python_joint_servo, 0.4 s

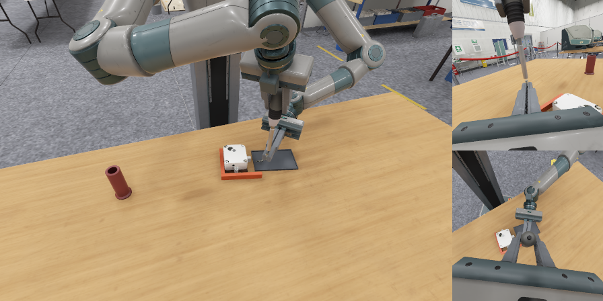R joints 74 25 -65 90 -77 98 111, 564 -36 274, -35 35 -87, 71 71 0, 32. L joints 45 35 -96 110 -54 -39 -76, 567 -39 102, 70 -70 -13, -71 -71 0, 3. Torso joints 755. Base. Camera 994 -313 589, -69 23 -69, 32 95 0
right.servo_j([1.284, 0.431, -1.137, 1.572, -1.338, 1.708, 1.936])
right.gripper.move(0.032)
left.servo_j([0.779, 0.608, -1.682, 1.927, -0.941, -0.685, -1.331])
left.gripper.move(0.003)
torso.move(0.755)
base.move(0.000, 0.000, 0.000)

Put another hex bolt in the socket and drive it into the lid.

right.servo_j([1.280, 0.435, -1.138, 1.557, -1.342, 1.710, 1.916])
right.gripper.move(0.023)
left.gripper.move(0.000)
